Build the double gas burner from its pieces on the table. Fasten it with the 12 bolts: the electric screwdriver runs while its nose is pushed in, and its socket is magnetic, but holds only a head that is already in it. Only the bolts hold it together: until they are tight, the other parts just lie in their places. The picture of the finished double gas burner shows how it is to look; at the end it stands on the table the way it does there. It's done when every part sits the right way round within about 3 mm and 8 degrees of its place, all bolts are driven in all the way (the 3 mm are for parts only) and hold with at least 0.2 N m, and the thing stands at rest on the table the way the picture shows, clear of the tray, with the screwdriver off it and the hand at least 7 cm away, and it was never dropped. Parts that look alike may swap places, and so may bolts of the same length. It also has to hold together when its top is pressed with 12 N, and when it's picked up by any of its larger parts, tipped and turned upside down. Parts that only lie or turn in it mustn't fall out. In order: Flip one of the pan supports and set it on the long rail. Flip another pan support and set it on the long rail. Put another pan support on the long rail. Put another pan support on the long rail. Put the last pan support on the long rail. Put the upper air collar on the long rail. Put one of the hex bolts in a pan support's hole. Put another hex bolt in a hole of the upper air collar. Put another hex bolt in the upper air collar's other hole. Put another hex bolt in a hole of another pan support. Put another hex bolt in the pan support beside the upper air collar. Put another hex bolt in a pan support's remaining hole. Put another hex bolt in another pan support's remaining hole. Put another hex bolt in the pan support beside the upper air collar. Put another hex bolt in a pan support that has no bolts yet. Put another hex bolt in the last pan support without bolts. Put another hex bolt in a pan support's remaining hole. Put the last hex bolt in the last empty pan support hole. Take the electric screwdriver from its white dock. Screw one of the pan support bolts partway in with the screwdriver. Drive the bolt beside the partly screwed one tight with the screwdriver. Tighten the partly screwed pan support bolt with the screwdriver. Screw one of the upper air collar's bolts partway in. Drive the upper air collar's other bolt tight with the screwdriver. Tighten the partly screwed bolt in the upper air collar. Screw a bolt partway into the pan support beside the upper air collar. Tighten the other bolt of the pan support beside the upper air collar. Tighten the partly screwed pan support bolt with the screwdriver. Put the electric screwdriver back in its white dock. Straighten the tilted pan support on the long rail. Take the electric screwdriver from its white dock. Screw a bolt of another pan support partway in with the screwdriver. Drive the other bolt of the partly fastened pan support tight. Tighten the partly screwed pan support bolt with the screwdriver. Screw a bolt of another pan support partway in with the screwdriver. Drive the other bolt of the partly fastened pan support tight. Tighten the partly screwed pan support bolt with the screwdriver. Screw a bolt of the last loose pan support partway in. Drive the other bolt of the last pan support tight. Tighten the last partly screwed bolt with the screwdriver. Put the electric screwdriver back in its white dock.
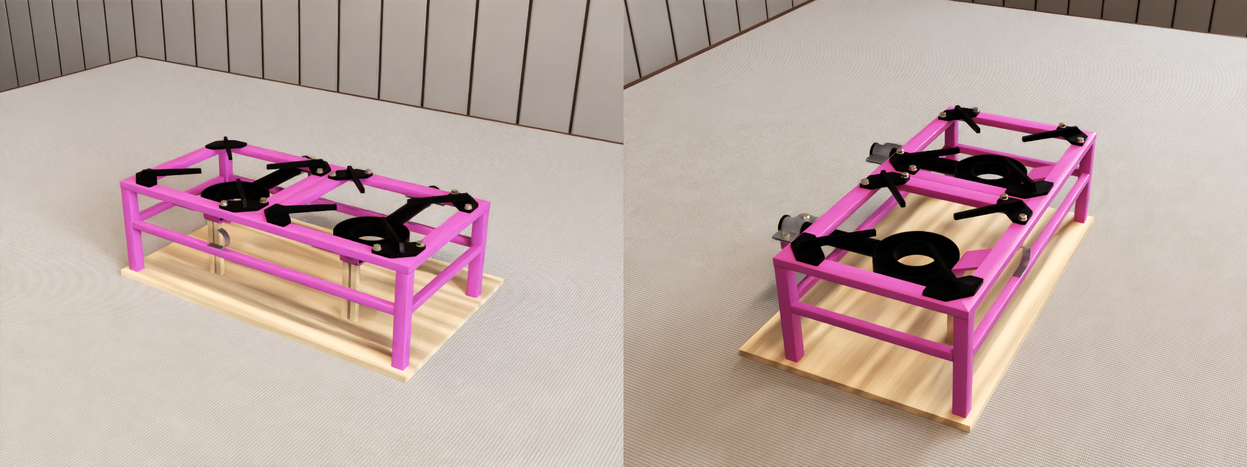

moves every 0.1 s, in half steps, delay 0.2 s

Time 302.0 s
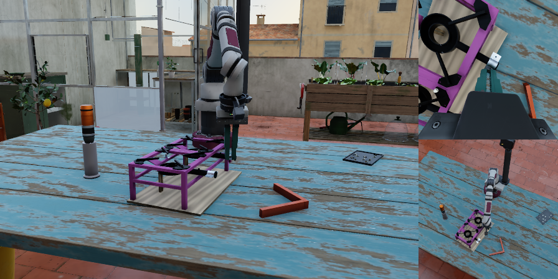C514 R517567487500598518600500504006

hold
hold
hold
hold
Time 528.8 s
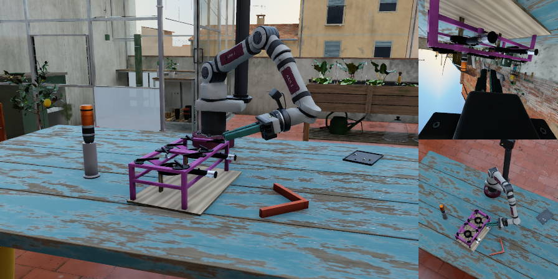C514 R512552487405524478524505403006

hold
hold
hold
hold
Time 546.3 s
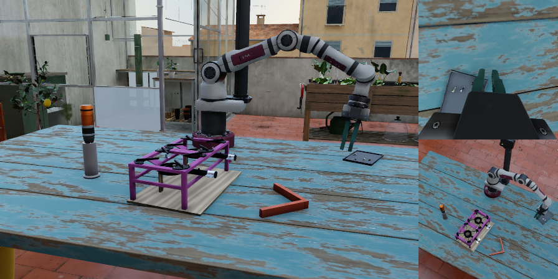C514 R620575540481597487412489547014

R523508506497508490500
R507504502
hold
hold
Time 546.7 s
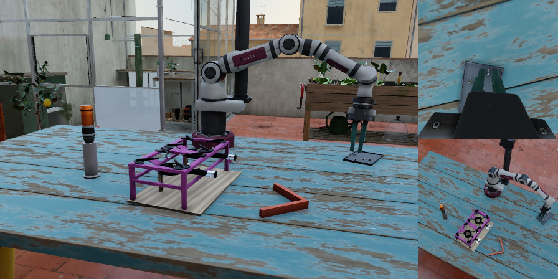C514 R628577542489598485417499556014

hold
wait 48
R501504504
R504512507
R505516509
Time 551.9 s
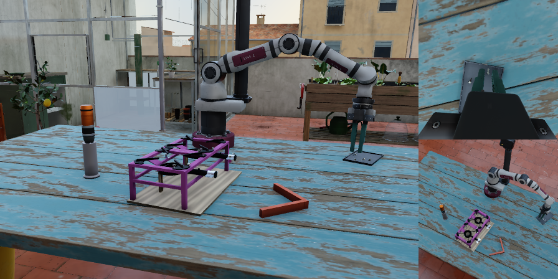C514 R628577542490598485417500556014

R504516507500498500500
R504514505
R502514506
R501516504
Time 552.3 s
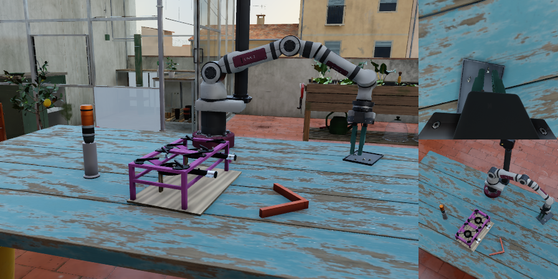C514 R629580544490598485417500555014

R501516502
R500512500
hold
hold
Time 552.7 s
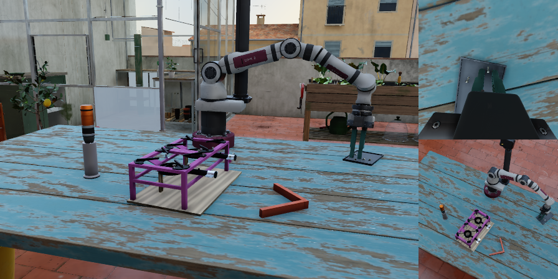C514 R629584545490598485417500555014

hold
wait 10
R502504499500500500486
hold
hold
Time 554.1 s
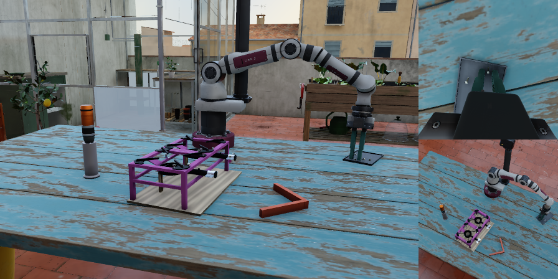C514 R629585545490598485417500555014

R500502500
hold
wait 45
R498498501
R493476496502498501500
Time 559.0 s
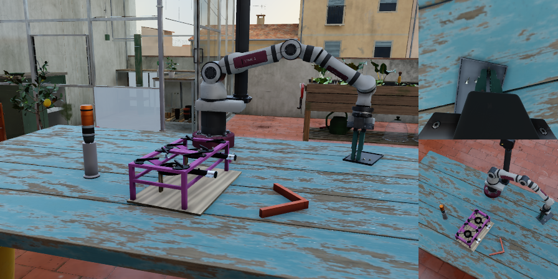C514 R629585545490598485417500555006

R482456488503494503500
R449458475510484512500
R418472461516474518500
R404484457520470519500
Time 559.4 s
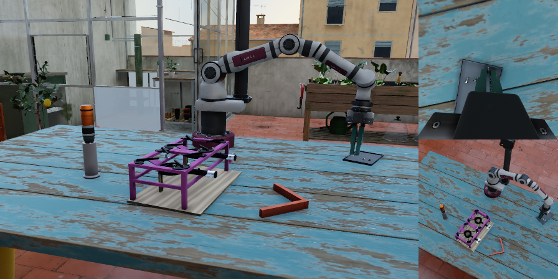C514 R626579543489599487414497552006

R401494458524470518500
R397496461523470516500
R396496463523468514500
R396492463523468514500
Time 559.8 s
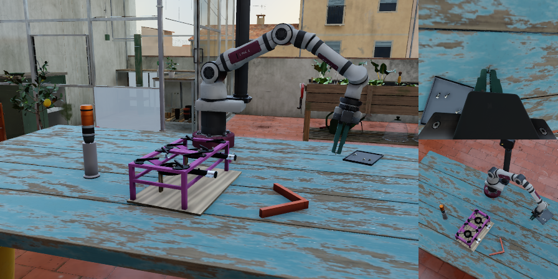C514 R605576534479598499406481529006

R398486463523470514500
R399478460522468512500
R400472456522466510500
R404470455522464510500
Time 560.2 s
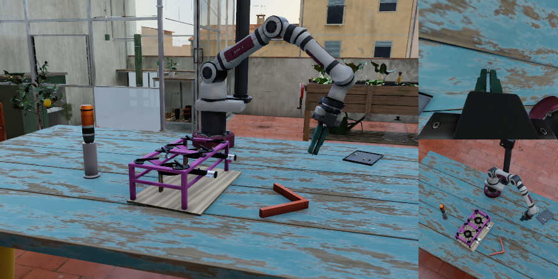C514 R583574526471595509405470503006

R406470456520462513500
R406466454521462515500
R406462454521462515500
R405460459521462517500
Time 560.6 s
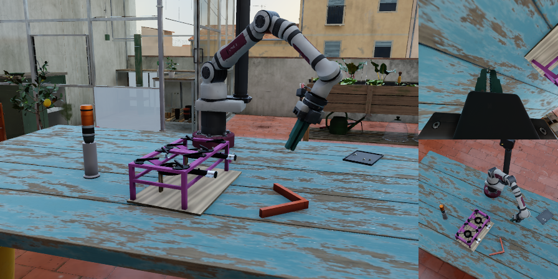C514 R562567516461591515410466472006

R404460463524462520500
R401460466527464521500
R399462469529466523500
R400468470532468524500
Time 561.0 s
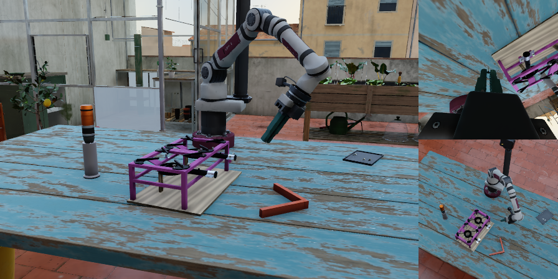C514 R542558508447583517426465442006

R399476469532472526500
R397486467532474526500
R396492463532474524500
R395494459531476522500
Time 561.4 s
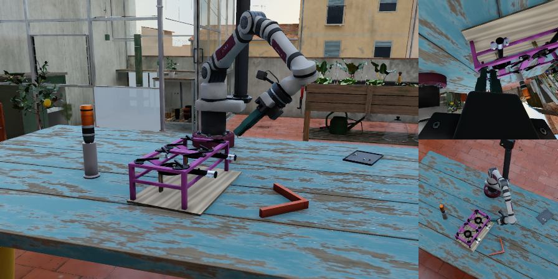C514 R520552501431568522447472420006

R396494457533478520500
R399496458532480518500
R406500462530482516500
R426508475525486514500
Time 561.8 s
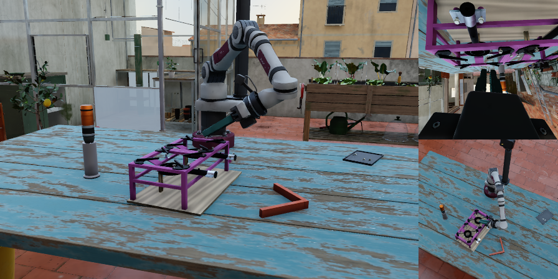C514 R497551492418552525464487408006

R450514485517490510500
R475512493508494506500
R491506498
R498500501500498500500
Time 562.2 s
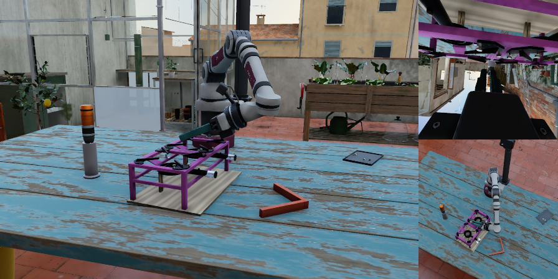C514 R483552488413541525472499404006

hold
hold
hold
hold
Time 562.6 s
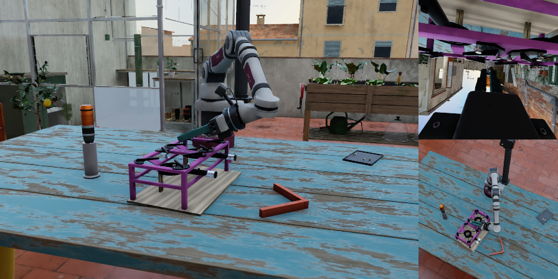C514 R482553488412540524473500404006

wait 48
R490502503
R479504506
R477504509
R481502507
R485504504
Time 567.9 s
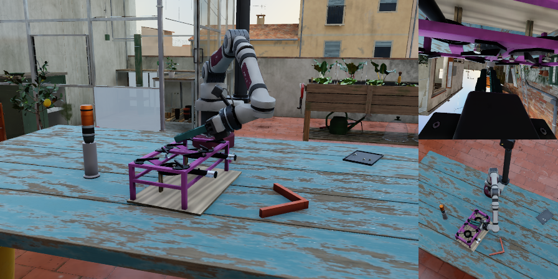C514 R479554489412540524473500404006

R487506504
R490510503
R494514500
hold
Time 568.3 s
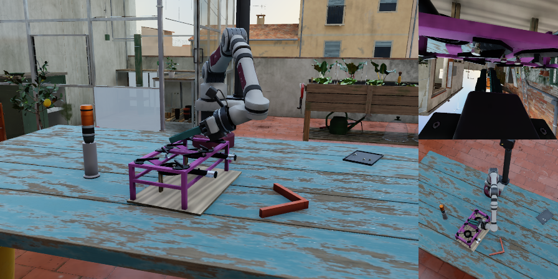C514 R476555490412540525473500404006

R500504500
hold
hold
hold
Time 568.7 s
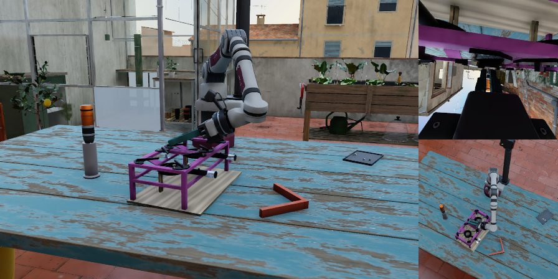C514 R476556490412540524473500404006

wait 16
R501500502
hold
hold
hold
hold
hold
R498500501
hold
R498500499
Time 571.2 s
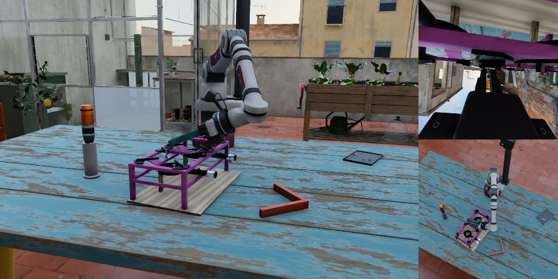C514 R476556490412540524473500404006

hold
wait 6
R502500499
hold
hold
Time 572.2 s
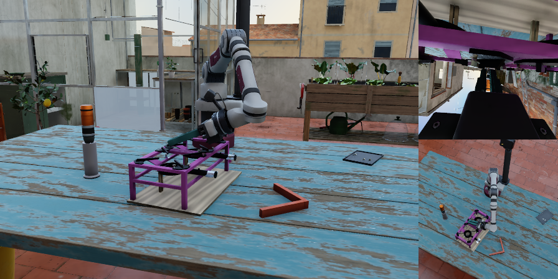C514 R475557490412540524473500404006

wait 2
R500502500
R500506500
R500506500
hold
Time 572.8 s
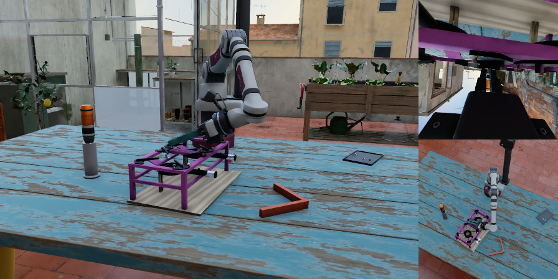C514 R476557490412540524473500404006

hold
hold
hold
hold
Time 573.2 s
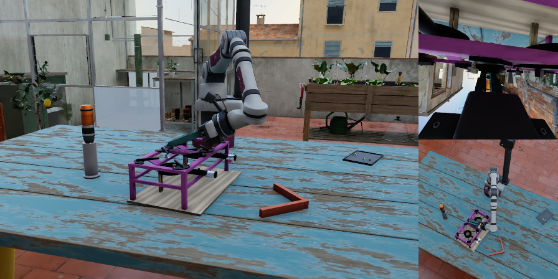C514 R476557490412540524473500404006

hold
hold
hold
hold
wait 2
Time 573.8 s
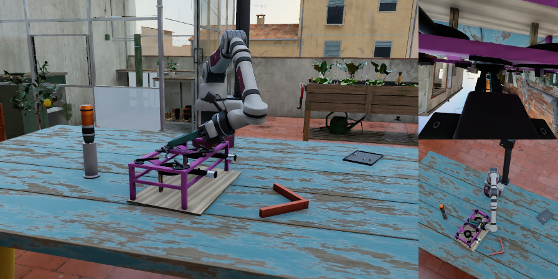C514 R476557490412540524473500404006

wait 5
R500500500500500500514
R500500500500500500504
hold
hold
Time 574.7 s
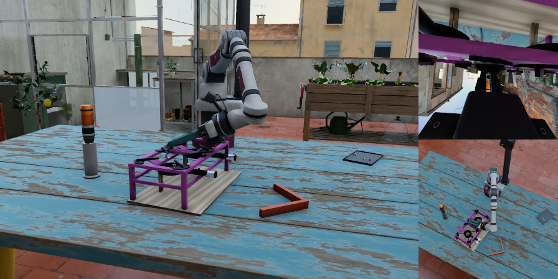C514 R476557490412540524473500404006

hold
hold
hold
hold
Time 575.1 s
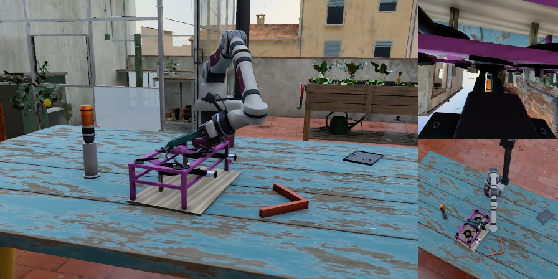C514 R476557490412540524473500404010

hold
hold
hold
hold
